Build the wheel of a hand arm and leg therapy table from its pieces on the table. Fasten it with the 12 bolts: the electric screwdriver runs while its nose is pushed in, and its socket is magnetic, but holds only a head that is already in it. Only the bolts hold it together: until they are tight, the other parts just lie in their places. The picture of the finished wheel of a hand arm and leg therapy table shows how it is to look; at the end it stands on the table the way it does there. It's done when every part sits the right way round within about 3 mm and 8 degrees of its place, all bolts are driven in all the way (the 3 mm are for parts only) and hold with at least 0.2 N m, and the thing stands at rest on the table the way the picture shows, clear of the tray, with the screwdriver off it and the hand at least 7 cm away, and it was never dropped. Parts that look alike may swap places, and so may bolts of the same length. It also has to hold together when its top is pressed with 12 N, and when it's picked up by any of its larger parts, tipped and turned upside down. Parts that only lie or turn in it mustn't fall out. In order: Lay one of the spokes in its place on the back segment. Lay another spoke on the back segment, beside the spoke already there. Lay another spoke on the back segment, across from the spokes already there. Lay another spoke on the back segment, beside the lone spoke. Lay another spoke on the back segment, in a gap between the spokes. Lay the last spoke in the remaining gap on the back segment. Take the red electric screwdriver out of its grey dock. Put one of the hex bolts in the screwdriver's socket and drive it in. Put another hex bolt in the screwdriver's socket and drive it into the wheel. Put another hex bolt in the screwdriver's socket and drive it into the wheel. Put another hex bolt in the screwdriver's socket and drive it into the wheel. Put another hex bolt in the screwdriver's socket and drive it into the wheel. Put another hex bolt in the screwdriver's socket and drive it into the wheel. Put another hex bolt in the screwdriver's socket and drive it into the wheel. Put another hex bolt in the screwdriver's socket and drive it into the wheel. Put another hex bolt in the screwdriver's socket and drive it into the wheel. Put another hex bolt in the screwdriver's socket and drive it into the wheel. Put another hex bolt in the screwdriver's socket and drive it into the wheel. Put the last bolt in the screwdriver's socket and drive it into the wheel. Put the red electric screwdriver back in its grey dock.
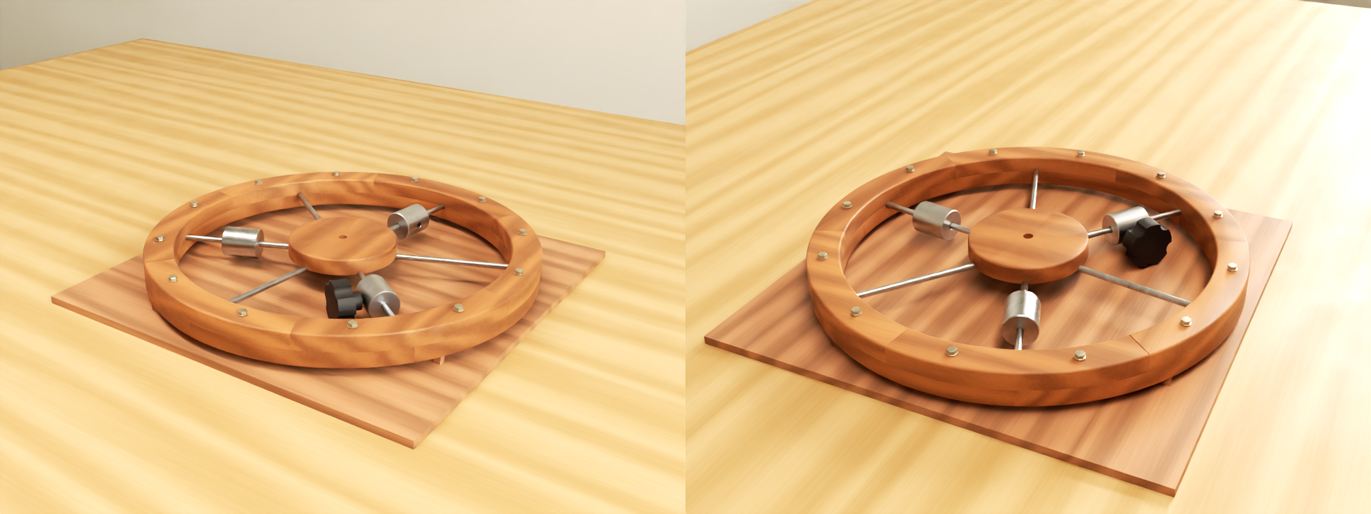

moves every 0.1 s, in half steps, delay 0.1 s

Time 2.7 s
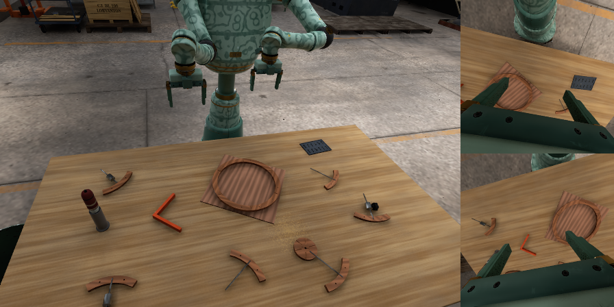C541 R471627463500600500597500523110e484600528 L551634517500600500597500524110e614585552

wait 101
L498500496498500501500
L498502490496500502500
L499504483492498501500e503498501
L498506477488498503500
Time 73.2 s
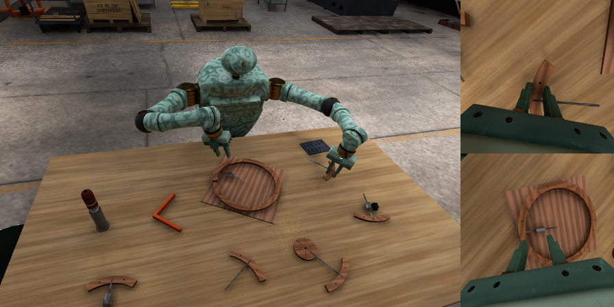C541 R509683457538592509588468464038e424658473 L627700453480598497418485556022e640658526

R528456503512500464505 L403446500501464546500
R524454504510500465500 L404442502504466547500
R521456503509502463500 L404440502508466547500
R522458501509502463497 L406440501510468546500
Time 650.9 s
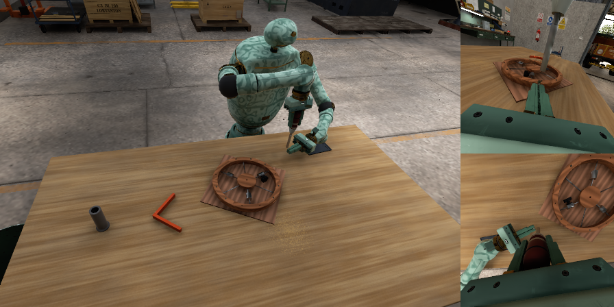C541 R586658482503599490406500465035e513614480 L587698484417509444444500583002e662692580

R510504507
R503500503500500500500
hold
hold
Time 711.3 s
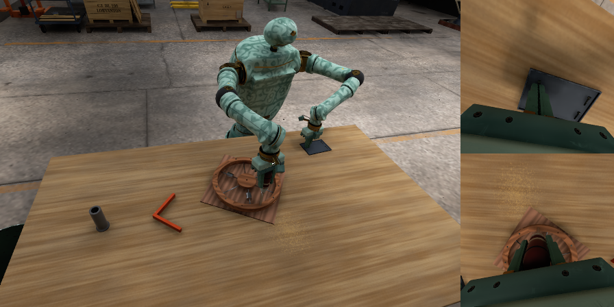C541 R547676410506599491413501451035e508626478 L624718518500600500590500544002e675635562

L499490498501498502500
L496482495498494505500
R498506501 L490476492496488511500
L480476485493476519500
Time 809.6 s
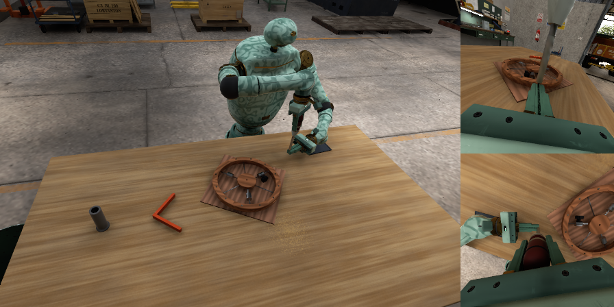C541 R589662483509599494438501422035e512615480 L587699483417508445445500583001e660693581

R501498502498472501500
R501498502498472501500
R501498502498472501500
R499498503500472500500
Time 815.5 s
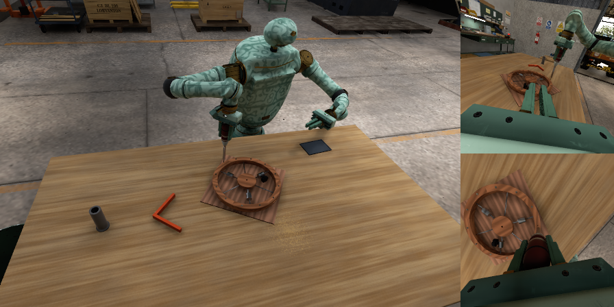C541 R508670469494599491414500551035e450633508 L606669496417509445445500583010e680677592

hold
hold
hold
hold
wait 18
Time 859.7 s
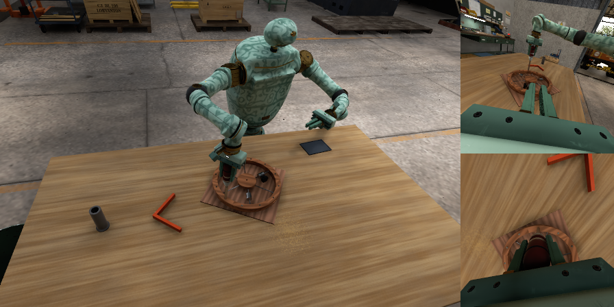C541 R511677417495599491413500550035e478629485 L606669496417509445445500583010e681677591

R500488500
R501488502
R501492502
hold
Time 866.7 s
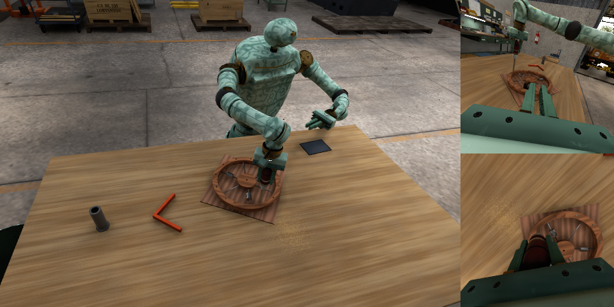C541 R546674411497599490404500527035e508627477 L606669496417509445445500583010e681677591

R498502496
R498504496
R499502498
R498502501
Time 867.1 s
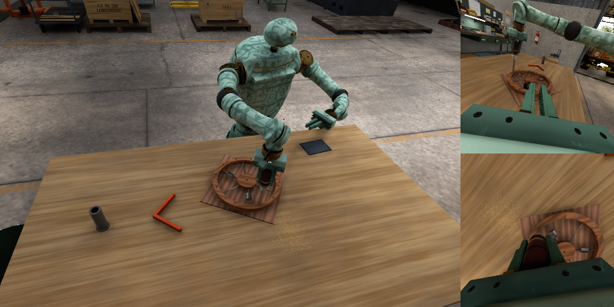C541 R546675410497599490404500527035e509627477 L606669496417509445445500583010e681677591

R499502503
R499504503
R501504502
R501508502
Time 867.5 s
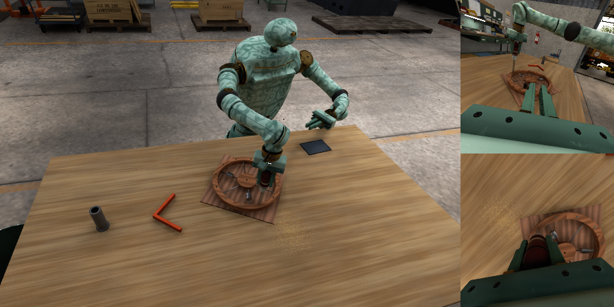C541 R546676410497599489404500527035e509628477 L606669496417509445445500583010e680677591

R500512500
R500512500
hold
hold
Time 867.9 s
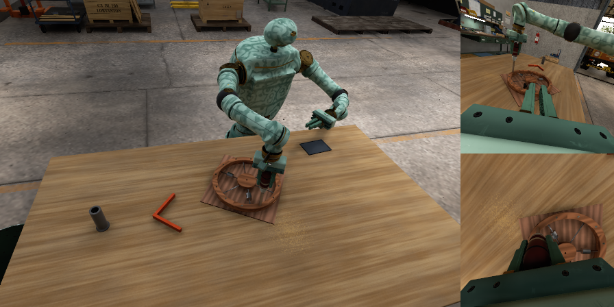C541 R546677410497599489404500527034e509628477 L606669496417509445445500583010e680677592

hold
hold
hold
hold
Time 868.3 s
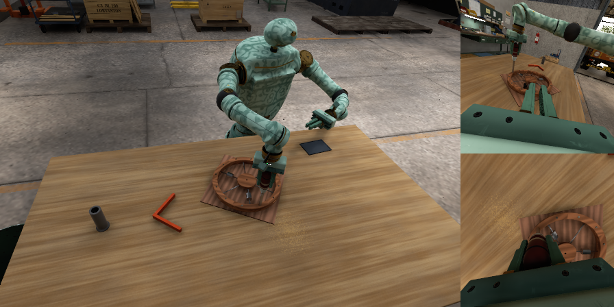C541 R546677410498599489404501527035e509628477 L606669496417509445445500583010e680677591

R498500501501498502500
R498494501501496502500
R498490501500496500500
R496488502500496500500
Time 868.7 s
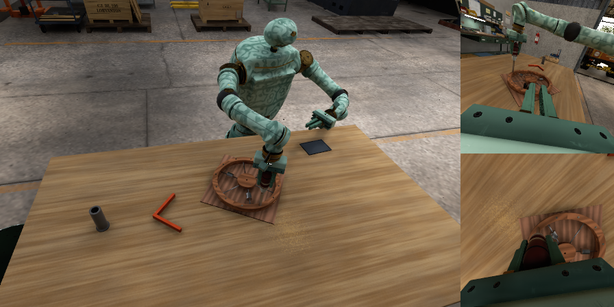C541 R547677410497599490403500525035e509628477 L606669496417509445445500583010e681677591

R496486502
hold
R501496502
hold
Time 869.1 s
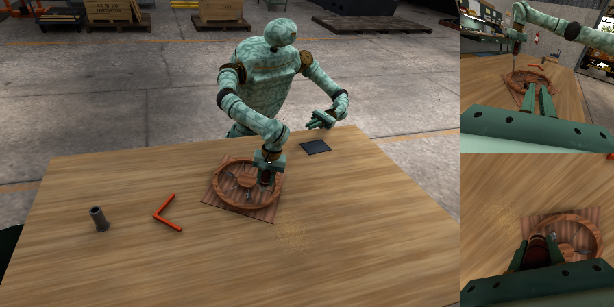C541 R546675410498599489403500524035e509627477 L606669496417509445445500583010e681677591

hold
hold
hold
R502492504
R507484506
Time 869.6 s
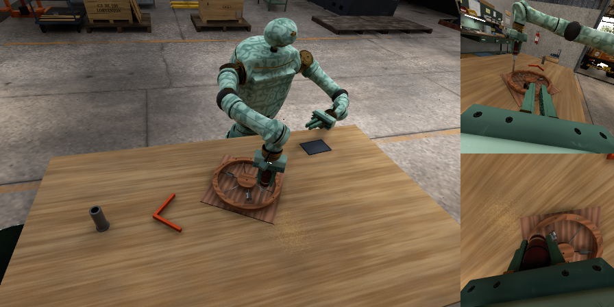C541 R546676410497599489403500524035e509627477 L606669496417509445445500583010e681677591

R518480516
R536484532500502500500
R550490541500504500500
R558498542500504500500
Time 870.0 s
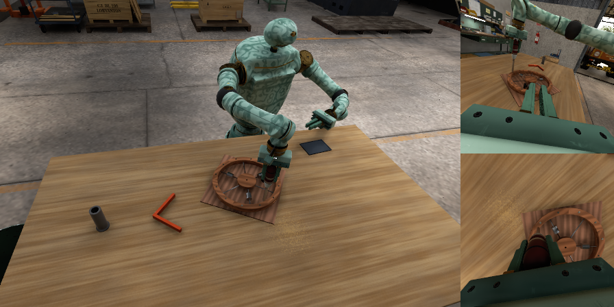C541 R553673416497599489403500525035e509626477 L606669496417509445445500583010e680677591

R551504534502504499500
R534504526
R518502516
hold
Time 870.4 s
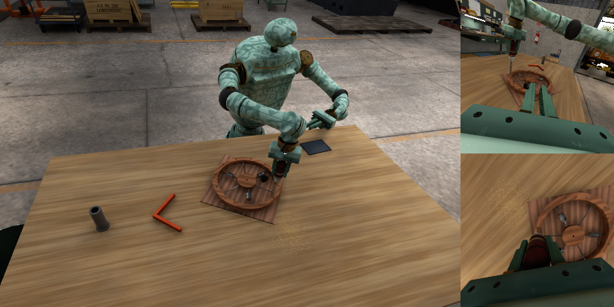C541 R561674421497599490404500527035e511626477 L606669496417509445445500583010e680677591

hold
hold
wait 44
R501496502
R502498499
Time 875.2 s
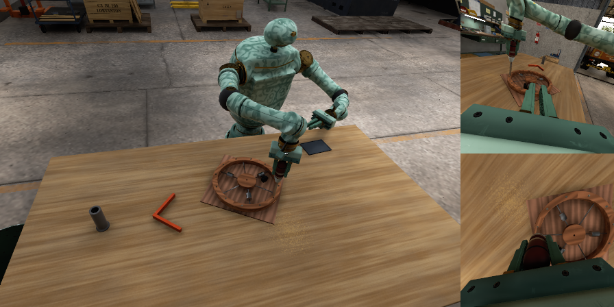C541 R562674421497599490404500527035e511626477 L606669496417509445445500583010e681677591

R501500497
R498502496
R499504498
R500504500
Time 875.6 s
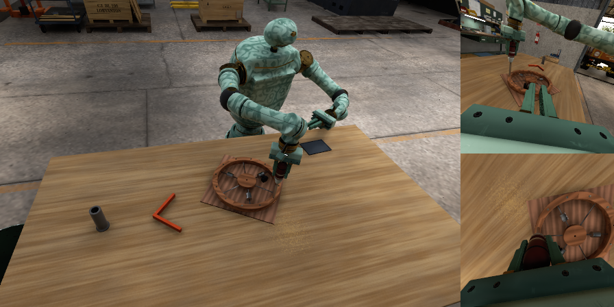C541 R562675420497599490404500527035e512627477 L606669496417509445445500583010e681677591

R500502500
R500502500
R501504502
R501508502
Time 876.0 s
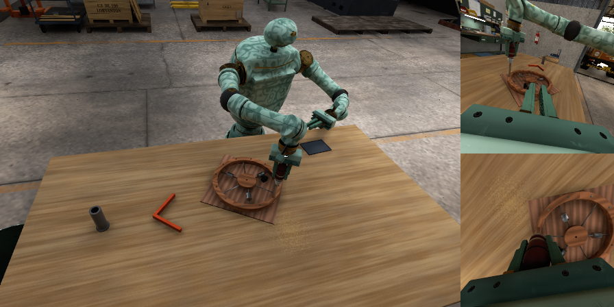C541 R562676420497599490404500527035e513627477 L606669496417509445445500583010e681677591

R501512502
R500512500
hold
R500506500500500500500
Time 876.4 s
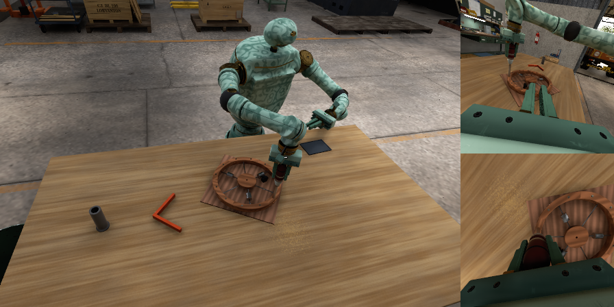C541 R562677420497599490404500527035e512628477 L606669496417509445445500583010e680677591

hold
hold
hold
hold
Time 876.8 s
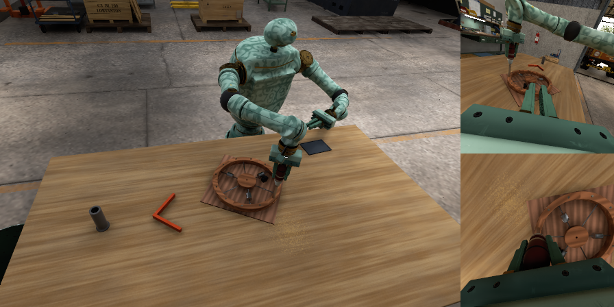C541 R562677420497599490404500527035e513628477 L606669496417509445445500583010e680677591

R500500500500498500500
R500494500500496500500
R501490502499496498500
R499486503499496498500
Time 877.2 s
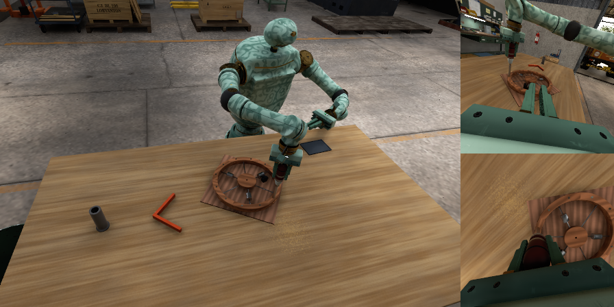C541 R562677420497599490403499525035e513628477 L606669496417509445445500583010e680677591

hold
hold
hold
R500496500
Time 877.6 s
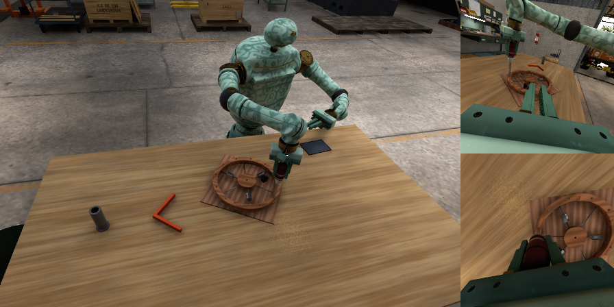C541 R562675420498599489403500523035e512627477 L606669496417509445445500583010e681677591

hold
hold
hold
hold
R500494504
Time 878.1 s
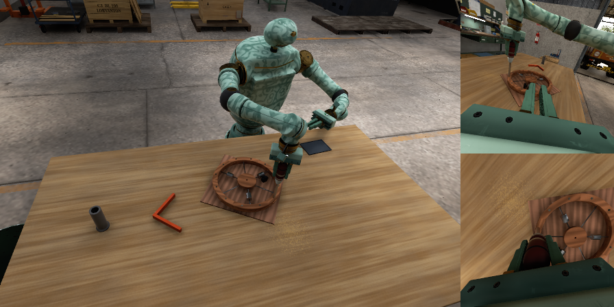C541 R562675420498599489403500523035e512627477 L606669496417509445445500583010e680677591

R501486508
R506478519
R516480539500502500500
R527486558500504500500
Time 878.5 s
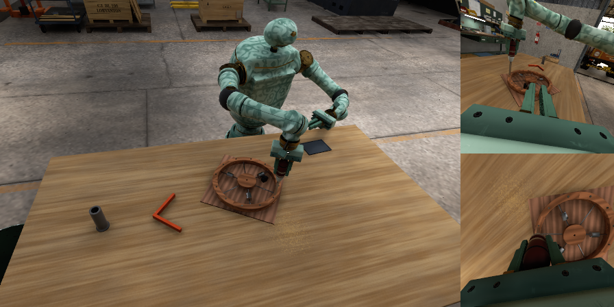C541 R564672425498599489403500524035e510625477 L606669496417509445445500583010e680677591

R531494569500504500500
R528502566502504499500
R519508546
R512506525
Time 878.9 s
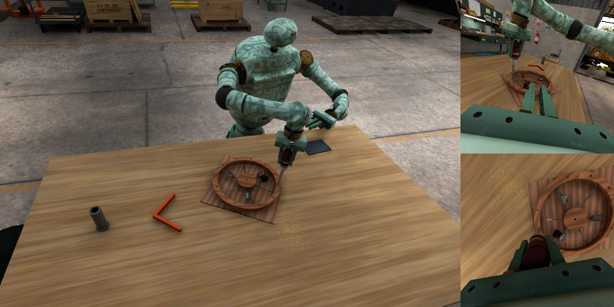C541 R570673437497599489404500527035e508626478 L606669496417509445445500583010e680677591

R505502511
hold
hold
hold
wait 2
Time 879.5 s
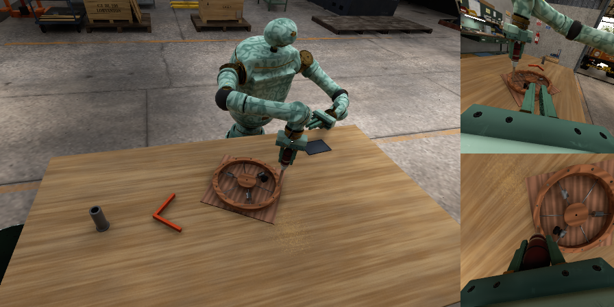C541 R570674438498599490404500527035e508626477 L606669496417509445445500583010e681677591

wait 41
R499498498
R498500496
R498504495
R498506496
R499504498
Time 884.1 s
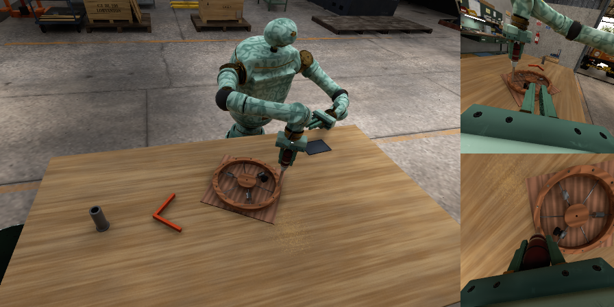C541 R570674437498599490404500527035e508626477 L606669496417509445445500583010e681677591

R500502500498500501500
R498500501
R498502501
R498504501
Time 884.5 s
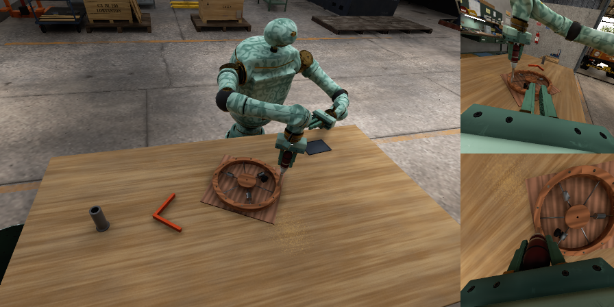C541 R570676437497599489404500527035e508627477 L606669496417509445445500583010e681677591

R501508502
R501512502
R501512502
hold
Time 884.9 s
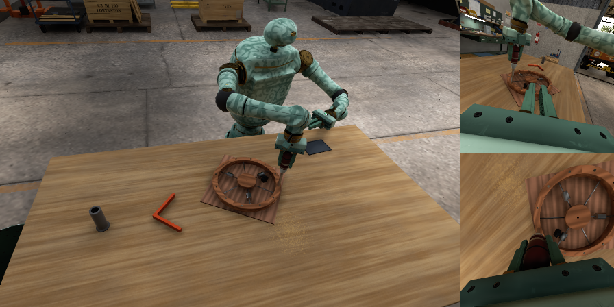C541 R570677437497599489404500527035e508628477 L606669496417509445445500583010e680677591

hold
hold
hold
hold
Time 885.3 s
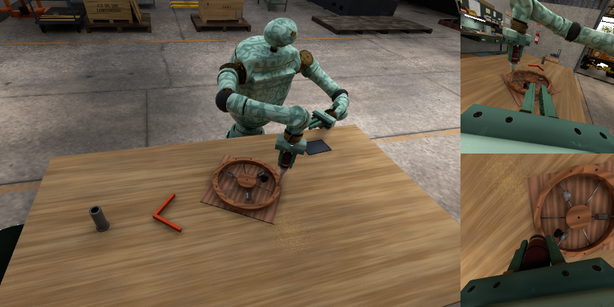C541 R570677437497599489403500525035e508628477 L606669496417509445445500583010e680677591

hold
R498500501500498500500
R498494501500496500500
R500490500500496500500
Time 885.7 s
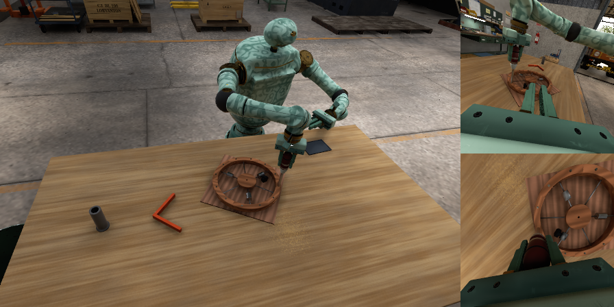C541 R570677437497599489403500526035e508628477 L606669496417509445445500583010e680677591

R500486500
R501484502500498500500
hold
hold
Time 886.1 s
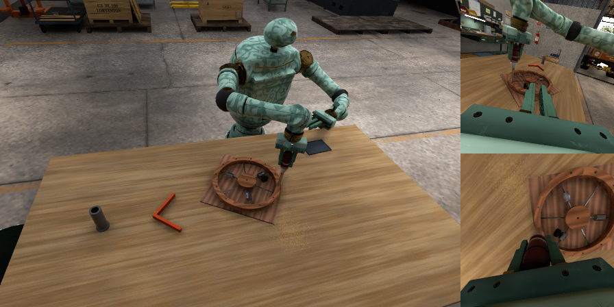C541 R570675437498599490403500524035e508627477 L606669496417509445445500583010e681677591

R498498501
hold
hold
hold
R499494503
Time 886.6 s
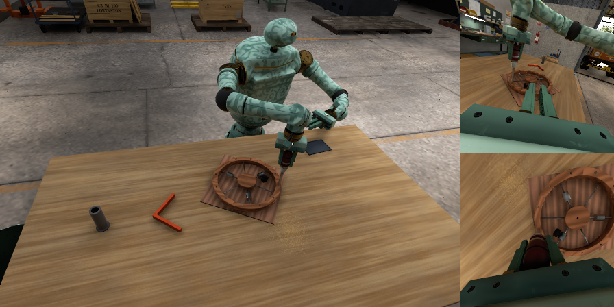C541 R570675437498599490403500524035e508627477 L606669496417509445445500583010e681677591

R496488506
R492482517
R488480536
R483480558500502500500
